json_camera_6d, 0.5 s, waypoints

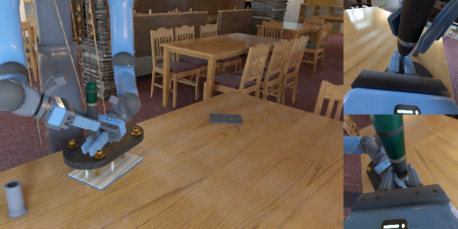R -221 21 866, 75 30 59, 46 39 -80, 37. L -234 98 882, -42 60 -68, -91 -24 35, 14. Base. Camera 573, 3 -92 -38
{"right": {"position": [-0.221, 0.021, 0.866], "rotation": [0.469, -0.870, -0.151, 0.464, 0.389, -0.796], "gripper": 0.037}, "left": {"position": [-0.234, 0.098, 0.882], "rotation": [-0.048, -0.767, -0.640, -0.907, -0.235, 0.349], "gripper": 0.014}, "base": [0.000, 0.000, 0.000]}

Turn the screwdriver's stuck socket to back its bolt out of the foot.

{"right": {"position": [-0.220, 0.021, 0.866], "rotation": [0.472, -0.869, -0.151, 0.464, 0.390, -0.795], "gripper": 0.000}, "left": {"position": [-0.232, 0.098, 0.882], "rotation": [-0.056, -0.769, -0.636, -0.910, -0.224, 0.350], "gripper": 0.000}, "base": [0.000, 0.000, 0.000]}
